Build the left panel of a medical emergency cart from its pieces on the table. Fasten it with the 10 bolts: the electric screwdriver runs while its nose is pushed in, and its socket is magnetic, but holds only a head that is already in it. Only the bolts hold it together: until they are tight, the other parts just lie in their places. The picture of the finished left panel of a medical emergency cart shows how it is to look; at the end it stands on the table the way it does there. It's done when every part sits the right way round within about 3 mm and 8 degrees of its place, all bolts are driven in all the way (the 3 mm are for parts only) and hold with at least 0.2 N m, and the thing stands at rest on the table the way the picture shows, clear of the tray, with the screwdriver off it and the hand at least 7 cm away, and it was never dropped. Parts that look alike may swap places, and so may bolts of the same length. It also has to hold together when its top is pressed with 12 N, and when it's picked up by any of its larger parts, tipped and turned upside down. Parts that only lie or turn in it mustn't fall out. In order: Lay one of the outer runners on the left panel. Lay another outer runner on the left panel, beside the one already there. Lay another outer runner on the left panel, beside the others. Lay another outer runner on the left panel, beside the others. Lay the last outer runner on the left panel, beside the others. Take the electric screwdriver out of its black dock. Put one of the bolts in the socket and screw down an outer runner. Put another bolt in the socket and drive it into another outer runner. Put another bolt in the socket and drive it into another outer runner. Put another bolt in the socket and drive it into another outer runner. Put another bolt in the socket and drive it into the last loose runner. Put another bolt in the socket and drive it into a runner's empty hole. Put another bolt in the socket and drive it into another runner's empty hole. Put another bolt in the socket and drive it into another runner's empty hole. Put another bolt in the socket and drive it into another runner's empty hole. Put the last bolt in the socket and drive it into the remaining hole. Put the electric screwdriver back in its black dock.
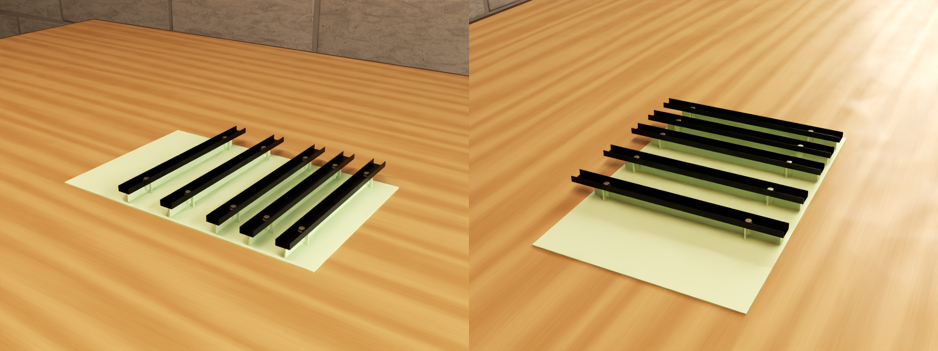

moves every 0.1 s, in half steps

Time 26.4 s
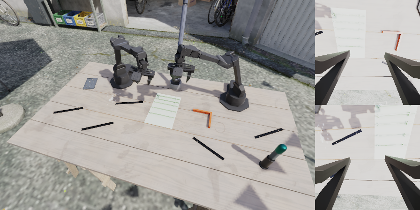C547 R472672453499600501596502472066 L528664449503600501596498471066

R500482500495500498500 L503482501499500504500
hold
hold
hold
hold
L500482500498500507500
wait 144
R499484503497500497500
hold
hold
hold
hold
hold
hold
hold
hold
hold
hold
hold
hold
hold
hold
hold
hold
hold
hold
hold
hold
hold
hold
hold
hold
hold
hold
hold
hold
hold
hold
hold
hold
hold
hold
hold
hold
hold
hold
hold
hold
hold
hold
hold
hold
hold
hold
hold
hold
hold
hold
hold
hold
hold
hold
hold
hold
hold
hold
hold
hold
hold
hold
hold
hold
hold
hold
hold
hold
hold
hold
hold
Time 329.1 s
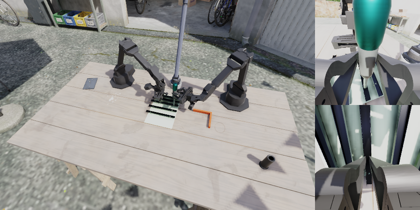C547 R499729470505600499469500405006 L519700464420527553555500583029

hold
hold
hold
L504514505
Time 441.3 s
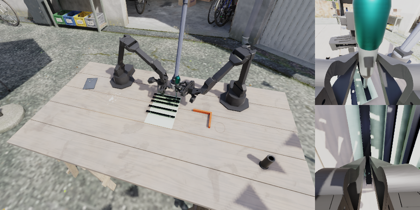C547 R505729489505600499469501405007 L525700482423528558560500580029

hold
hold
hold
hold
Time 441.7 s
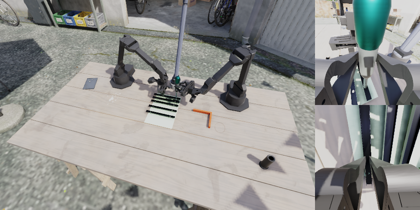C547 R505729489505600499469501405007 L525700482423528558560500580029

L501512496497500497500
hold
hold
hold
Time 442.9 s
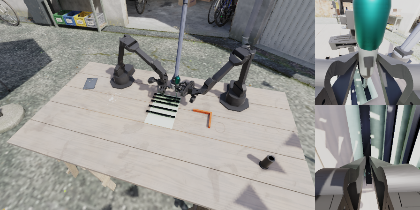C547 R505729489505600499469501405007 L525701482423528558560500580029

hold
hold
hold
L506514498497500497500
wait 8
L504510499
L504504499496500499500
L504498499496498501500
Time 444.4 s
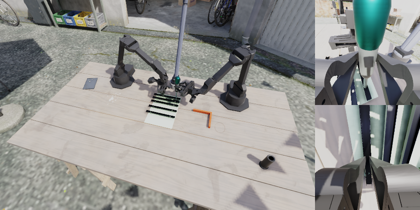C547 R505729489505600499469501405007 L525701482423528558560500580029

L502492499496496501500
L500488500497494503500
L500484500498492505500
L497476499498494507500
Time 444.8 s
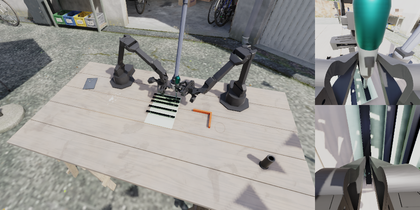C547 R505729489505600499469501405007 L525700482422528556558500582029

L493466498499494509500
L491458499500496511500
L491450499
L491438499
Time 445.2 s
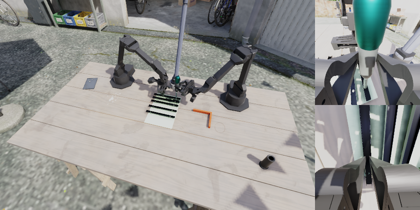C547 R505729489505600499469501405007 L525700482421528554556500583029

L491424499
L491422499
hold
hold
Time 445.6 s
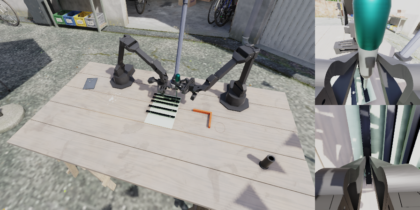C547 R505729489505600499469501405007 L525695482420528553556500583029

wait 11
R503490497499500496500 L490458497
R511476494496500495500 L492460494
R513472494495500493500 L491456493501498510500
R513468494 L490450491
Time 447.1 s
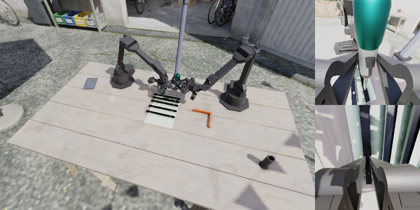C547 R505729489505600499469501405007 L525695482420528554556500583029

R514462491 L484438484
R514452491 L475422477500496511500
R512440485495498491500 L461414461500492511500
R508430480494494489500 L451410443499488509500
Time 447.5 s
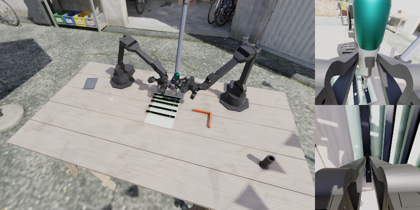C547 R505727489504600500470501405007 L523691480420528553555498584029

R490428470495488491500 L438406426499484509500
R468432456494482494504 L431402410499482509500
R442440437494474494500 L429404400498480507500
R420450422492464494500 L431406393498480507500
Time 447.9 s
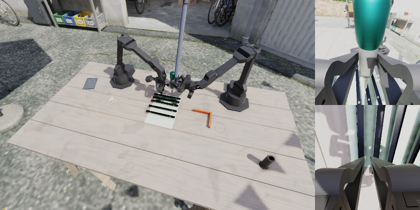C547 R500720484505600499480500402011 L513681468416528546547497588029

R398464415492458496500 L438404388496478508500
R388472414491456499500 L445400386497476510500
R383474418491454499500 L453398383495474510500
R379474426491452499500 L459394381495474510500
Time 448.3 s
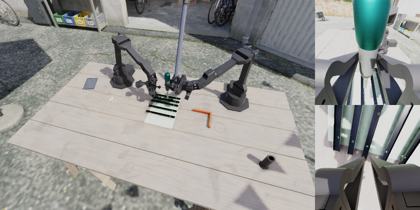C547 R483718471505600498506498400011 L505670451411528535536498593029

R375474431491450499500 L465392381495474510500
R370474437489450500500 L471388381495474510500
R367476447489450500500 L476392390496474512500
R364478456490448501500 L483398402496476512500
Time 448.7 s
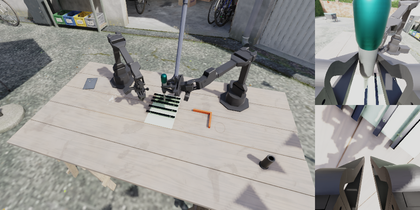C547 R463717462504600497536496407011 L500659433406527522523499597029

R361482466490448501500 L490412423496480512500
R359482477491446503500 L496424444495486510500
R358484488491446503500 L498438465
R356482499491444503500 L500448481
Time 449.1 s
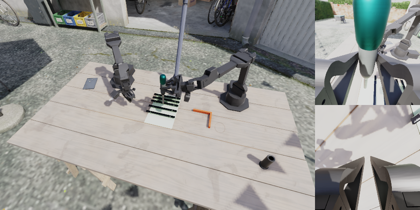C547 R440717458503600496564494424011 L498653423405526514515500599029

R357484509493444505500
R358486518493444505500 L503458497497498510500
R361490525493442505500 L503458497
R363494531492440507500
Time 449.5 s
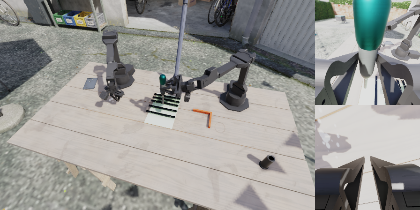C547 R417716460502600495587496451011 L498652422404526514514500599029

R361494533492438507500
R361496533494436508500
R360498536496434508500
R360502542498434507500
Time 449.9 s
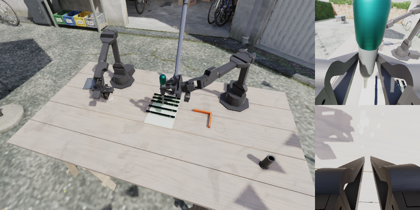C547 R395718466501600495599498487011 L498652422404526514514500599029

R365504549498432507500
R367506557498434507500
R372506565498432507500
R376504575500434506500
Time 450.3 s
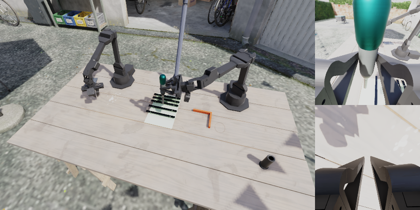C547 R374719475499600495596502528011 L498652422404526514514500599029

R382504586500434506500
R387504594501434508500
R394506604501434508500
R403506612503434508500
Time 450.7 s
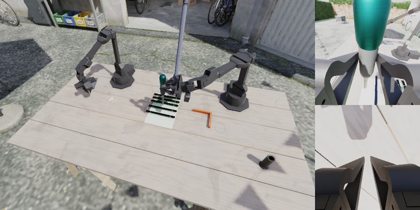C547 R355720489498600495577505564011 L498652422404526514514500599029

R414508619505434507500
R424508624504434505500
R438510619504438505500
R450514611504446505500
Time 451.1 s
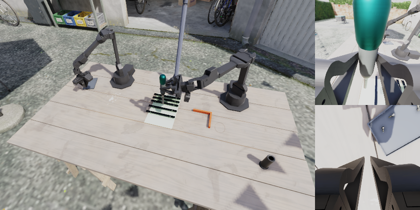C547 R342721508497600496546505589011 L498652422404526514514500599029

R464520586501458504500
R475524564501470504500
R488524538501482502500
R494520519
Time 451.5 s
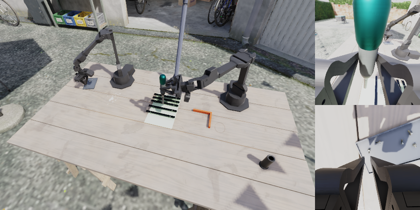C547 R338725520496600497527504596011 L498652422404526514514500599029

R498512507
R499506503
hold
hold
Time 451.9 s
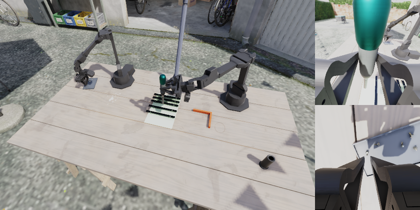C547 R338727521496600497525504597011 L498652422404526514514500599029

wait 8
R498498501
hold
R499502498500502500500
R499508496500506500500
R499514496501508502500
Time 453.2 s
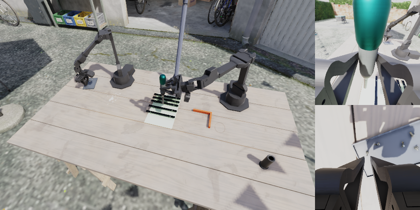C547 R338728521496600497527504596011 L498652422404526513514500599029

R499520496501510502500
R501524496
R499524498
R499518498498502501500
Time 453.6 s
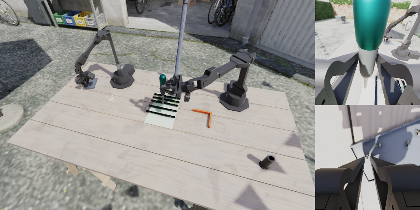C547 R338732521496600497530504595011 L498652422404526513514500599029

R499514498
hold
hold
hold
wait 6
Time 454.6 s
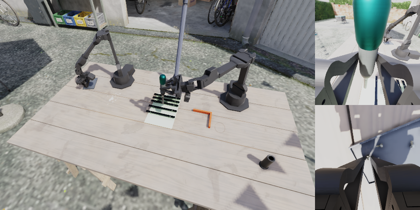C547 R338733521496600497531504595011 L498652422404526513514500599029

hold
hold
R500500500500500500489
hold
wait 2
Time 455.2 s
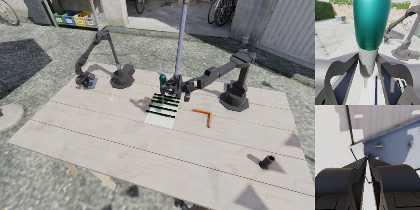C547 R338733521496600497531504595002 L498652422404526513514500599029

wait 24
R497496497499500503500
R488488496499500504500
R483478493498500507500
R483470493
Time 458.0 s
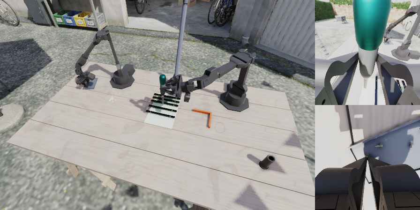C547 R338733521496600497531504595002 L498652422404526513514500599029

R483460489496502508500
R483450481494504508500
R487446462491512505500
R494452439486520503500
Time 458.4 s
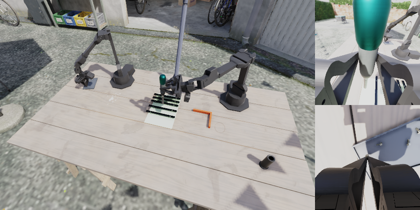C547 R337729519496600496533505594002 L498652422404526513514500599029

R501458411480530498500
R505466382473538497500
R512468363470546493500
R518474352468550488500
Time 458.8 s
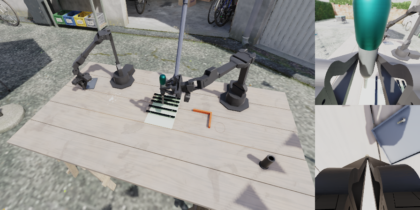C547 R340725504498599485552513584002 L498652422404526513514500599029

R528478350469550483500
R537478350469550479500
R544474351471550476500
R551472353473550471500
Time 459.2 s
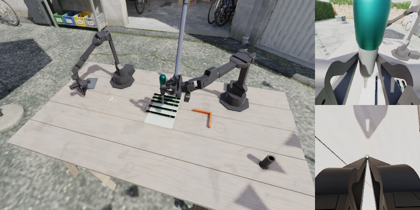C547 R347724482504595470576516563002 L498652422404526513514500599029

R558472357474550469500
R564470361477550464500
R572470365478548461500
R579468367481548458500
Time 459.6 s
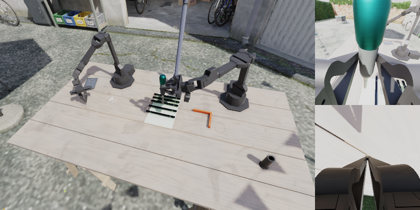C547 R358722461513590458593504537002 L498652422404526513514500599029

R586466371485546457500
R595462376488544453500
R601460382489544451500
R606460391492542448500
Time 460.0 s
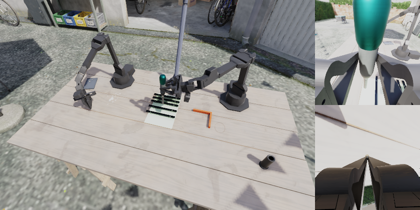C547 R373718443524582449597479511002 L498652422404526513514500599029

R611458398494542447500
R617458404498540446500
R621458409501538442500
R624458412505538441500
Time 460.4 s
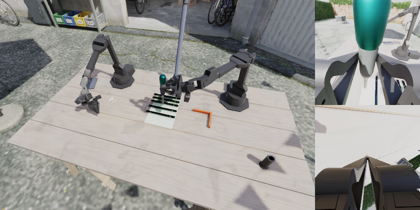C547 R392715429535574443586450489002 L498652422404526513514500599029

R626456418507536440500
R629454426511534439500
R634452434513532438500
R639452443516532435500
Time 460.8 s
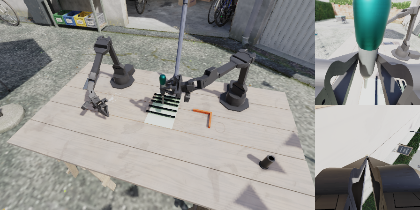C547 R412711419547565440560427468002 L498652422404526513514500599029

R644454452520530436500
R647452460524530435500
R649452467528528433500
R647452472530526434500
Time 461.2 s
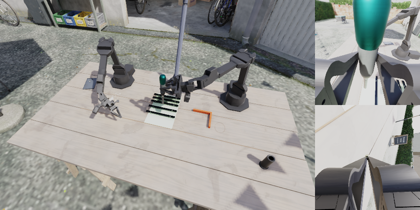C547 R435706414558555440523418448002 L498652422404526513514500599029

R647452479532524434500
R645452486535522435500
R646452494539520436500
R646454500543520434500
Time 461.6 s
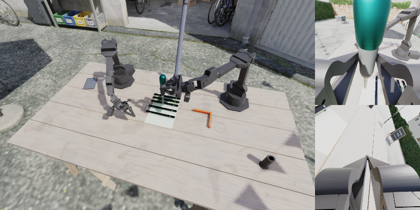C547 R458703412568545443487430429002 L498652422404526513514500599029

R647456508545518436500
R647458515548516437500
R644458520549514439500
R638454526550512442500
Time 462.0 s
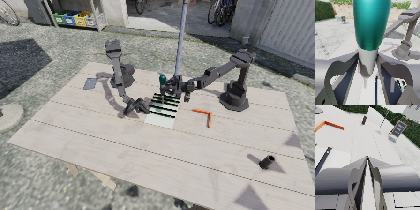C547 R481699415577536447460463416002 L498652422404526513514500599029

R622446529546510448500
R598430527534508457500
R570420520520506467500
R541418509509504478500
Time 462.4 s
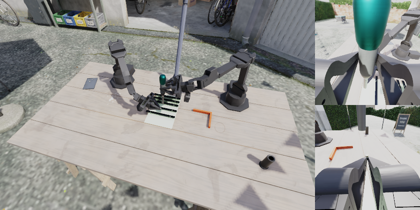C547 R497696421582530451450495413002 L498652422404526513514500599029

R522416501
R510418499
R506426498491500493500
hold
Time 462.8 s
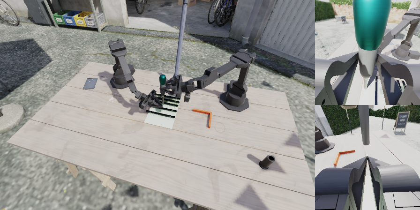C547 R499691421582529451449501414002 L498652422404526513514500599029

hold
hold
hold
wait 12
R506444498
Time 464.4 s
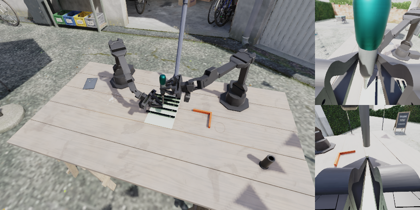C547 R499691421582529451449501414002 L498652422404526513514500599029

R508434497
R508424497
R508420497
R508424497
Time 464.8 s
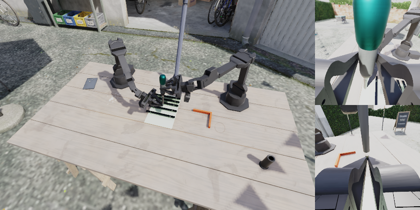C547 R500688421582529451449501414002 L498652422404526513514500599029

R508428497
R508432499
hold
hold
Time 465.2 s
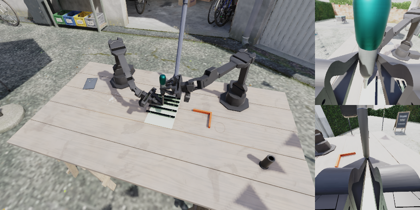C547 R500686420582529451449501414002 L498652422404526513514500599029

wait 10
R505446502 L504466501
R504452505492498494500 L504472499498500505500
R505452507 L504478499
R505450509 L505484496499498503500
R507442508491498493500 L504486494
R508436506489498491500
R508442504490498491500 L504482492497498503500
R506452498493500492500 L504476492
